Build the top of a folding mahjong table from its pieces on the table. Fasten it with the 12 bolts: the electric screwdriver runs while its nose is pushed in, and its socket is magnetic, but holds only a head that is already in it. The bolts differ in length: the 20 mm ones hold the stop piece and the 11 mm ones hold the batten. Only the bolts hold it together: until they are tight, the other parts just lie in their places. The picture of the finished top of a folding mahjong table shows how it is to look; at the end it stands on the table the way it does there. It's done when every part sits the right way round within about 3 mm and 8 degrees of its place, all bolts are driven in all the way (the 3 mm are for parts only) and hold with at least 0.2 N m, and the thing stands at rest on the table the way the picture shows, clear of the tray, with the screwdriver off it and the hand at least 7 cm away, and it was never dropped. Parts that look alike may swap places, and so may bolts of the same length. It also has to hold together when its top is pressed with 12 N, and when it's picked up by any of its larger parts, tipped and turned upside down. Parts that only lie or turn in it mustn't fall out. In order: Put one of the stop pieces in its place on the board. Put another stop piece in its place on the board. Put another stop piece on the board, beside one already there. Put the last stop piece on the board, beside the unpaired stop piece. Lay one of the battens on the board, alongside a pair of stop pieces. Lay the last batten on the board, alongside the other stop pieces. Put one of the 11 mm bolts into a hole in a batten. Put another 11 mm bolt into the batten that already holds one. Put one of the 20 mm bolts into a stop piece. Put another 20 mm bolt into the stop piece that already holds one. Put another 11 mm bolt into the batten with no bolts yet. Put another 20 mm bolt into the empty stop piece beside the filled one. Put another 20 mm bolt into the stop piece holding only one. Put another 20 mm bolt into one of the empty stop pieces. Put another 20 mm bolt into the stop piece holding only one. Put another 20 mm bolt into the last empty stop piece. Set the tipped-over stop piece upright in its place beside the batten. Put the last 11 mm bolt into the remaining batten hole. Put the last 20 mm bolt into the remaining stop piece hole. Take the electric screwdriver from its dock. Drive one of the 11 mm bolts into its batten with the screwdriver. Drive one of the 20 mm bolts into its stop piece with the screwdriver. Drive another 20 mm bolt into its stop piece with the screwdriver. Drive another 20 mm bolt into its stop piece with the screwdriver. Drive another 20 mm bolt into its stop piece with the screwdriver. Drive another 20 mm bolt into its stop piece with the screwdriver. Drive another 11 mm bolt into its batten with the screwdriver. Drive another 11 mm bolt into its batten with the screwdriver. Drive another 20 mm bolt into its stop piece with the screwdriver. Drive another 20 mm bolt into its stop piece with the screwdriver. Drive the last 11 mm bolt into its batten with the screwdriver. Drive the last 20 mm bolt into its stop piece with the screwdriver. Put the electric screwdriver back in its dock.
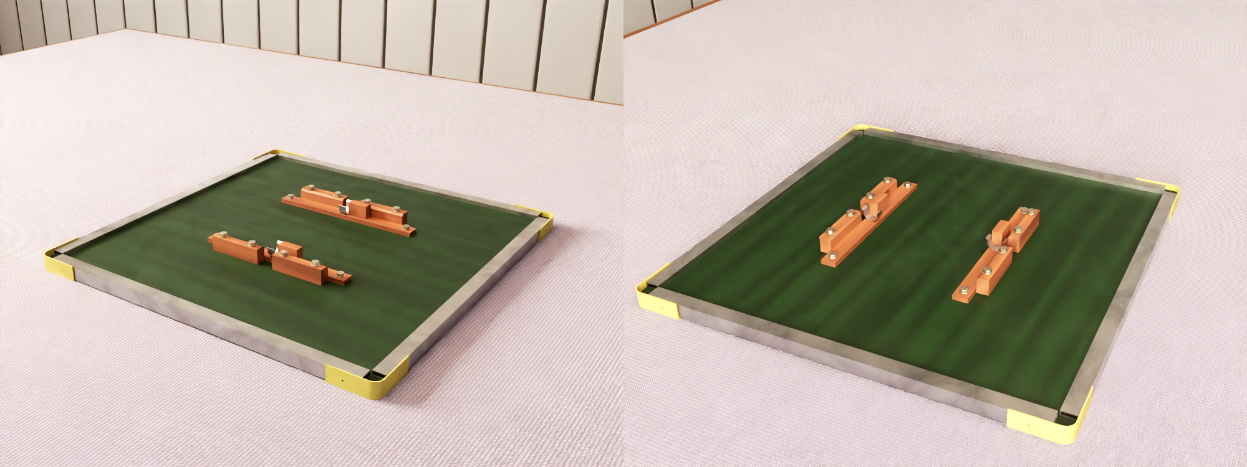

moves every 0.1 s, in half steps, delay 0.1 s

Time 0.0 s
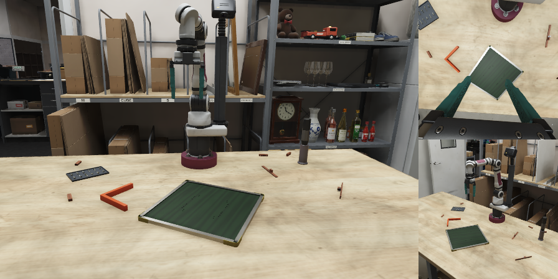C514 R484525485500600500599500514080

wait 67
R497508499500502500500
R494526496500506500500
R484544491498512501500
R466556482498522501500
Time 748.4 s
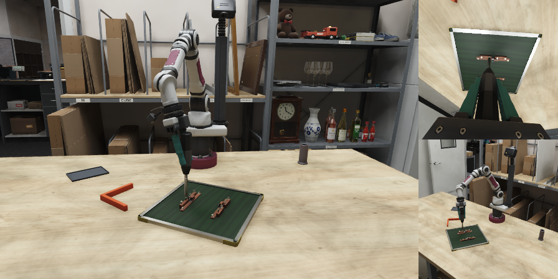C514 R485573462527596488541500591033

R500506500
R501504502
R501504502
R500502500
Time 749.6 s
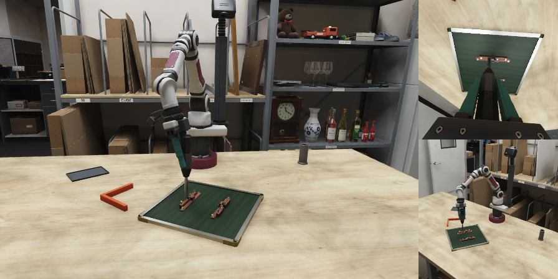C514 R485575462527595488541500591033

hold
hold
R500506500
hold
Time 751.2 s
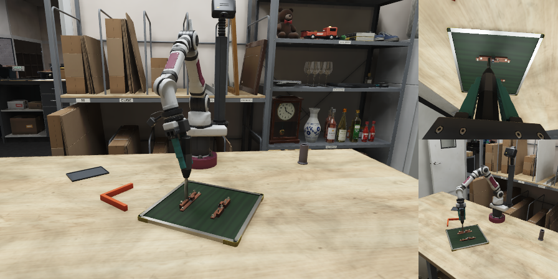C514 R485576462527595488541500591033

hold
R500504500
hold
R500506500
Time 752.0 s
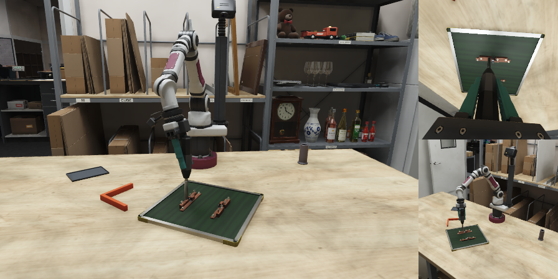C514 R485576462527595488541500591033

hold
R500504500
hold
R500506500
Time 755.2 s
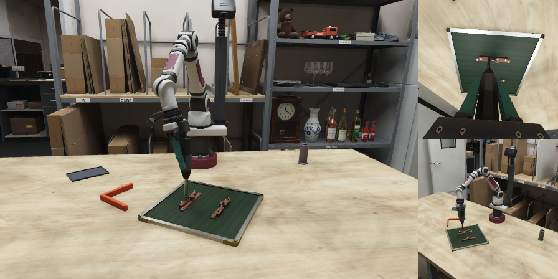C514 R485576461528596490541498591033

R490496478518500492500
R489498472520500491500
R490500470520500491500
R492502471520502491500
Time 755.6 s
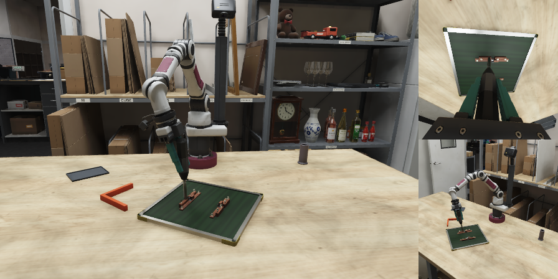C514 R483576457533594506540481590033

R494504477518502490500
R494504481514502491500
R494504483514502491500
R494504481515502493500
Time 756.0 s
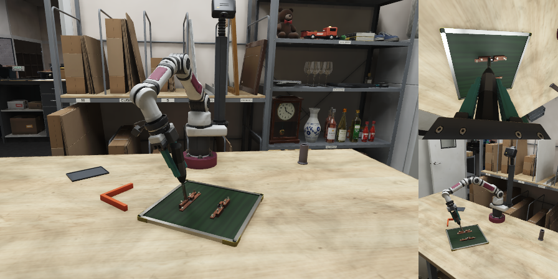C514 R481577452539590518539467586033

R494506483515500495500
R497500491509500497500
R499494498
R501482502
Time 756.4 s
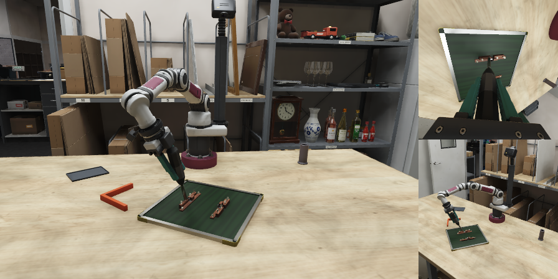C514 R480578450542587526538458583033

R503472508496500501500
R510466522489500504500
R516468541479500507500
R524472557473500509500
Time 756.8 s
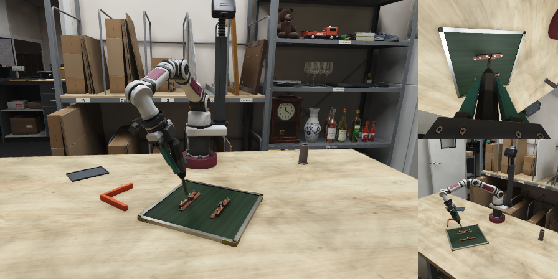C514 R482573453540589520539463585033

R529480566472500511500
R527484567474498511500
R526488563476498510500
R523490556480498509500
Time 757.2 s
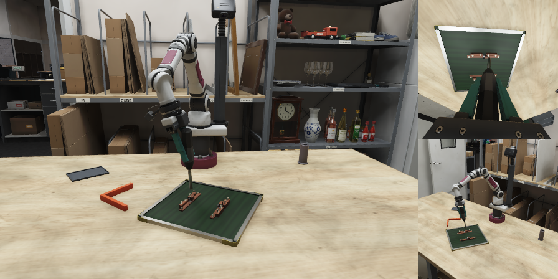C514 R487569466533594501541485590033

R520494546482500508500
R514496535487500504500
R510498524491500503500
R504498513
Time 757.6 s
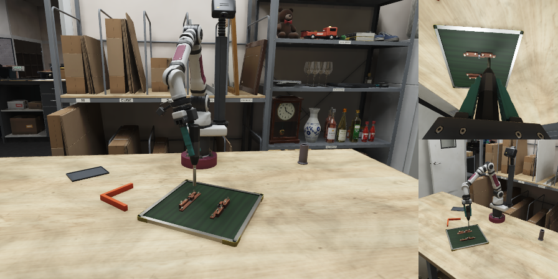C514 R491569474528595488542499591033

hold
R500498500
hold
hold
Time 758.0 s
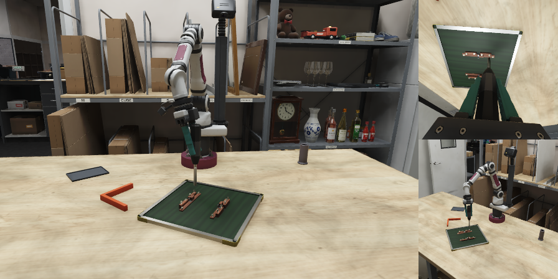C514 R491569476527595488541500591033

hold
hold
hold
hold
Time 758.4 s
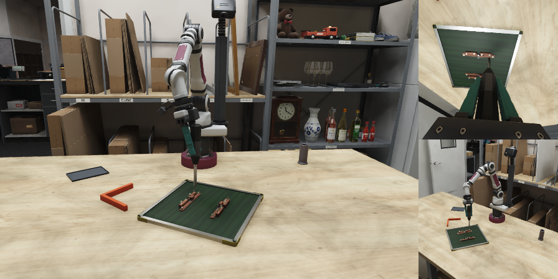C514 R491569476527595488541500591033

hold
hold
hold
hold
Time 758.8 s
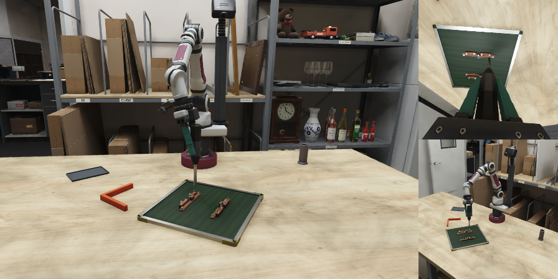C514 R491569476527595488541500591033

hold
hold
hold
hold
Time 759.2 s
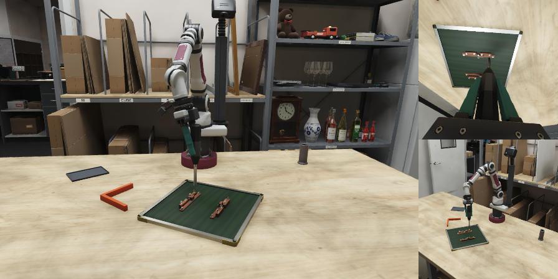C514 R491569476527595488541500591033

hold
hold
hold
hold
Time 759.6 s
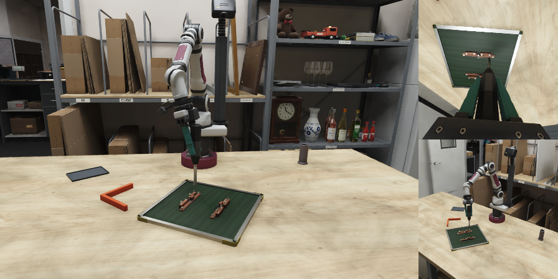C514 R491569476527595488541500591033

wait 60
R497502503
R495508504
R495512504498500501500
R496514501
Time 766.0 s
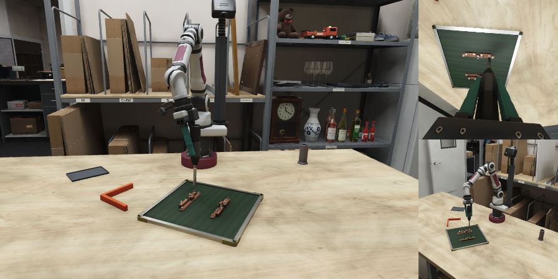C514 R491570476527595488541500591033

R498512501
R500510500
R500508500
R500506500
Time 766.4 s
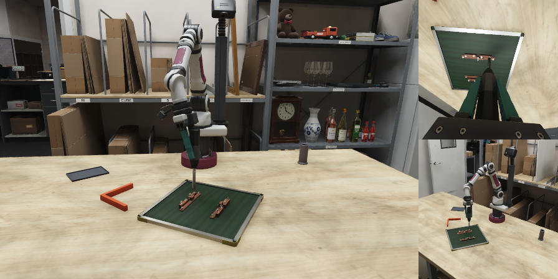C514 R491573476527595487541501591033

R500504500
R500504500
R500504500
hold
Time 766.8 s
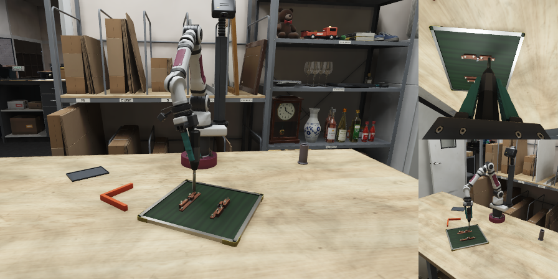C514 R491574476527595487541501591033

R500504500
hold
R500504500
R500504500
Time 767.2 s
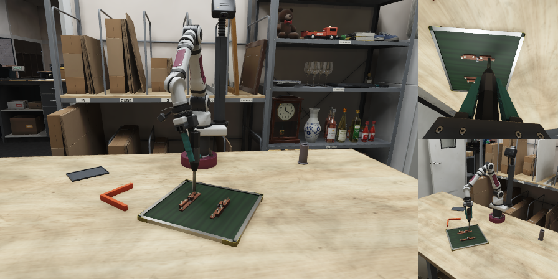C514 R491575476527595487541500591033

R500506500
hold
hold
hold
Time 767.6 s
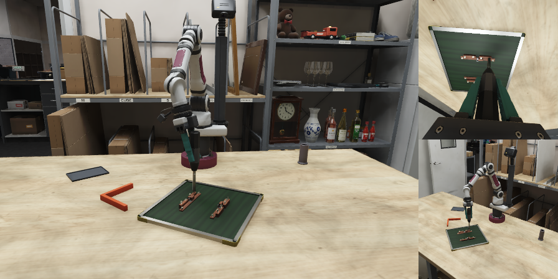C514 R491575476527595487541500591033

hold
hold
hold
R500506500
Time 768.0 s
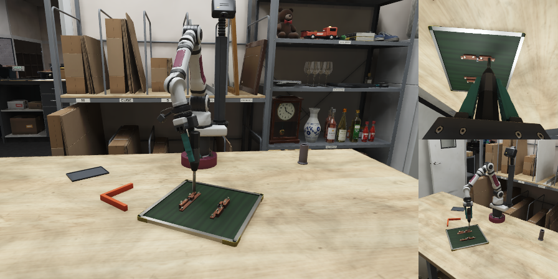C514 R491575476527595487541500591033

hold
hold
hold
hold
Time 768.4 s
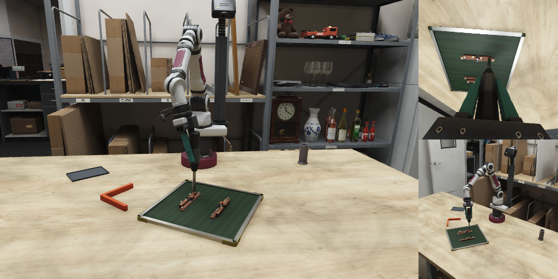C514 R491575476527595487541500591033

hold
hold
R500506500
hold
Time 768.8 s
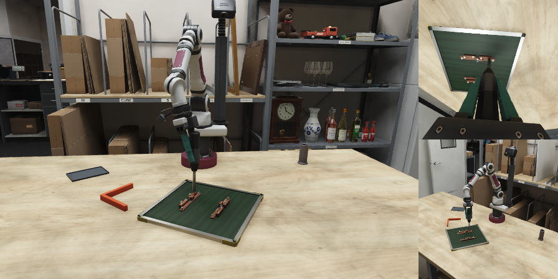C514 R491575476527595487541500591033

hold
hold
hold
hold
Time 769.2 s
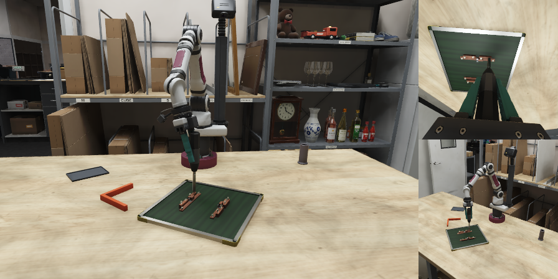C514 R491576476527595487541500591033

hold
R500506500
hold
hold
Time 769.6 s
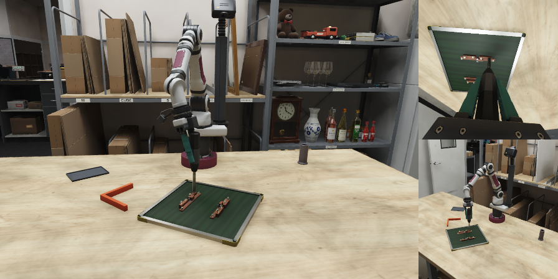C514 R491576476527595487541500591033

hold
hold
hold
hold
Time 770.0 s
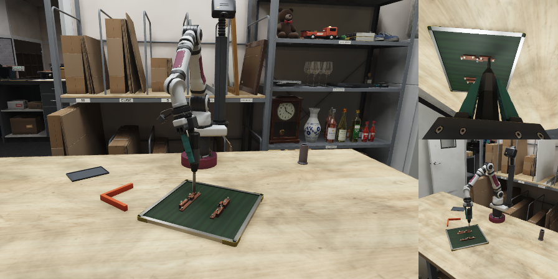C514 R491576476527595487541500591033

R500506500
hold
hold
hold
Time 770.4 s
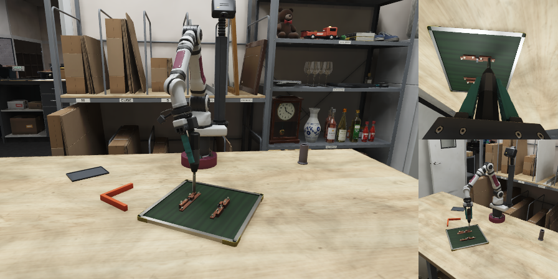C514 R490576476527595487541500591033

hold
hold
R500506500
hold
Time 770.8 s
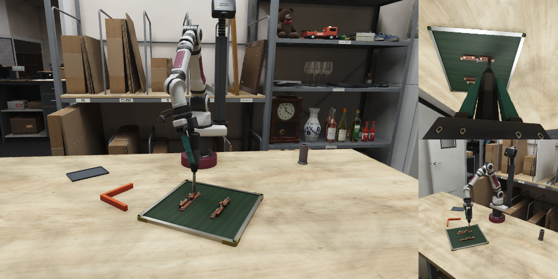C514 R490576476527595487541500591033

hold
hold
hold
hold
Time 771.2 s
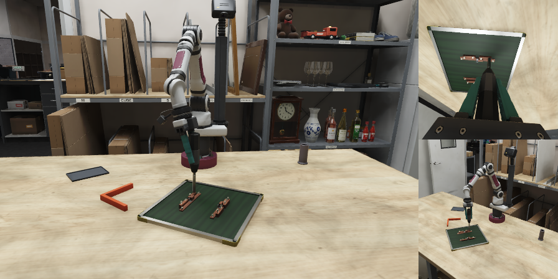C514 R490576476527595487541500591033

hold
R500506500
hold
hold
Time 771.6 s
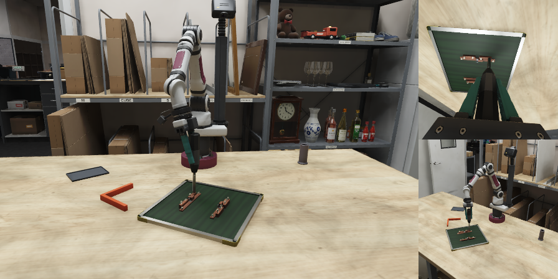C514 R490577476527595487541500591033

hold
hold
hold
hold
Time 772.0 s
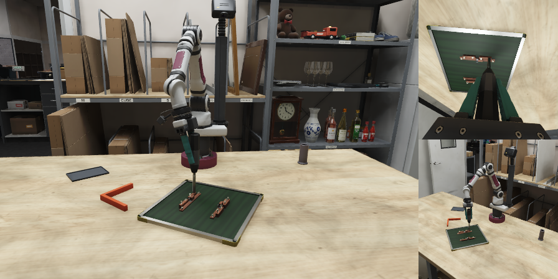C514 R490577476527595488540500591033

R500506500
hold
hold
hold
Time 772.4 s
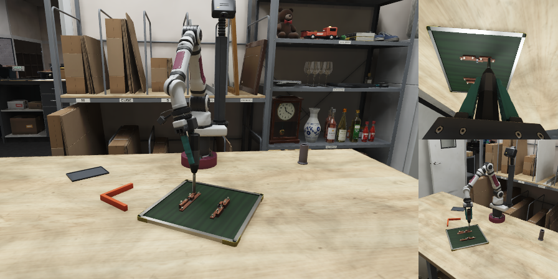C514 R490577476527595487541500591033

hold
hold
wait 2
R499498496504500499500
R497492492508500497500
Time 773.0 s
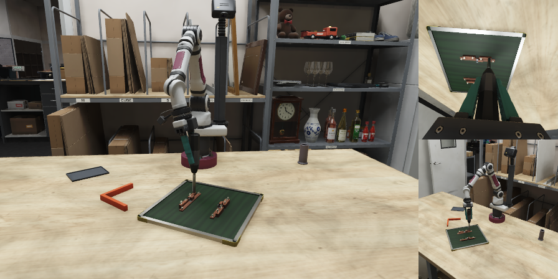C514 R490577476527595487541500591033

R496494487511500496500
R493496479517500494500
R490498472520500491500
R490500470521502489500
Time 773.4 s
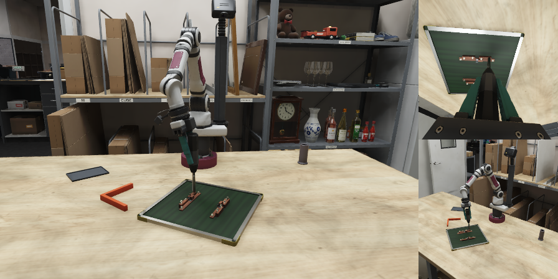C514 R489576474530595498540490591033

R490502472520502489500
R492504475518502490500
R493504479515502493500
R494504481513502494500
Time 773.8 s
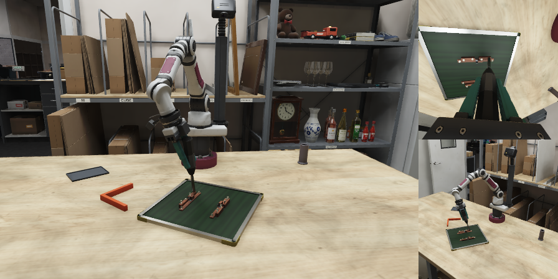C514 R487577468537592513539471588033

R494504483513500494500
R494504483516500492500
R496502489
R499498496504500499500
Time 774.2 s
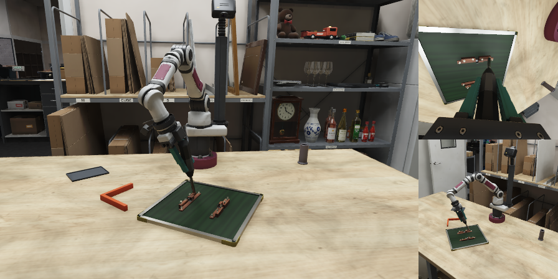C514 R486578465541588523538460584033

R502484499
R506470500498500501500
R525466500491500503500
R549470500481500506500
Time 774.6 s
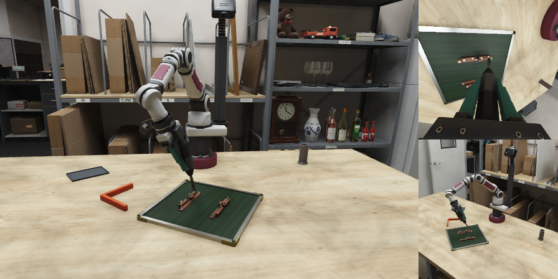C514 R486575464542588524538459583033

R571474499475500508500
R586478498472500510500
R589484500472500510500
R582488500472500510500
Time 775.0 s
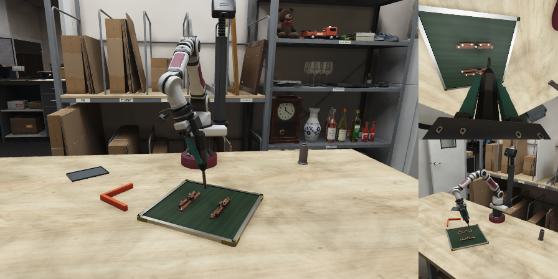C514 R500570464536593510540475588033

R571492499475500508500
R563496498479500507500
R550498498485500505500
R536496500489500504500
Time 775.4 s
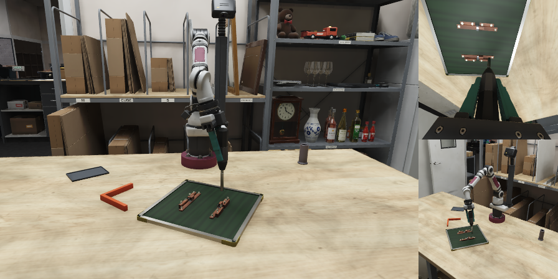C514 R515569464529595493541494591032

R519496500
R508496499497500499500
hold
hold
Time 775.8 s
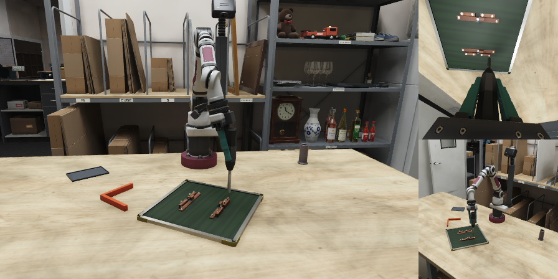C514 R520569464527595488541500591033

hold
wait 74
R498502501
R494508502501500502500
R494512502
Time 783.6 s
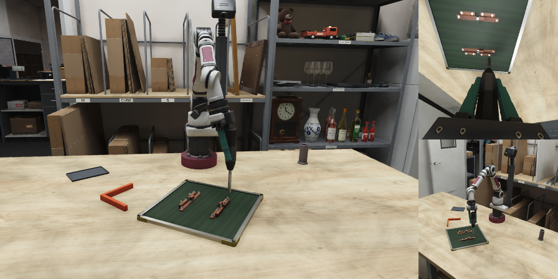C514 R520569464528595488541500591033

R496514501501500502500
R500514500
R500512500
R500508500
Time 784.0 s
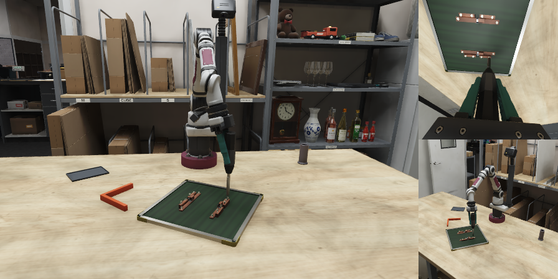C514 R519572464527596488541500591033

R498504501
R500504500
R500504500
R501504502
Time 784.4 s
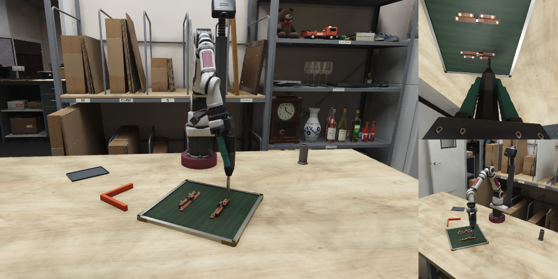C514 R519574464527596488541500591033

R500502500
R500504500
hold
R500506500
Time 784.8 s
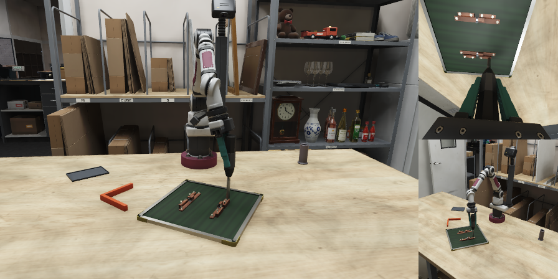C514 R519575464527596488541500591033

hold
hold
hold
R500506500
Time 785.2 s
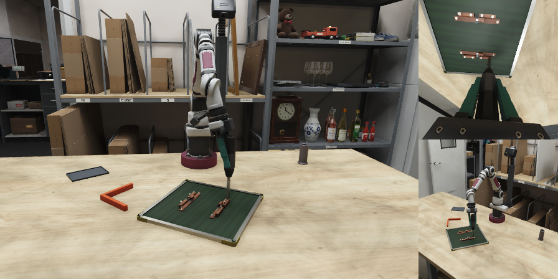C514 R519575464527596488541500591033

hold
hold
hold
hold
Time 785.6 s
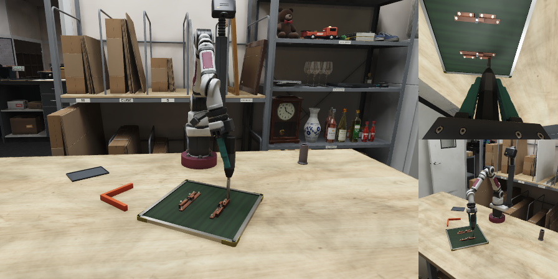C514 R519575464527596488541500591033

hold
R500506500
hold
hold
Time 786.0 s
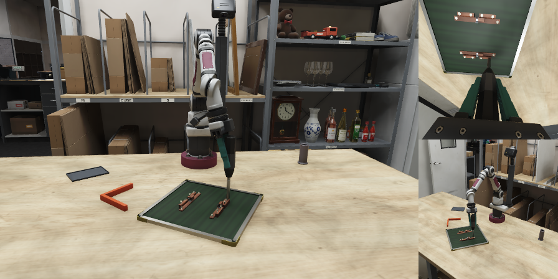C514 R519575464527596488541500591033

hold
hold
R500506500
hold
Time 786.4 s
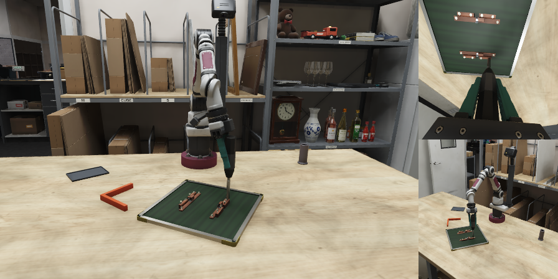C514 R519575464527596488541500591033

hold
hold
hold
hold
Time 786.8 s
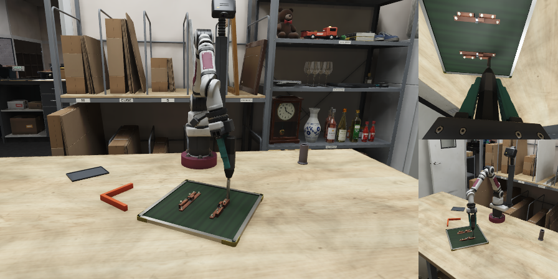C514 R519576464527596488541500591033

R500506500
hold
hold
hold
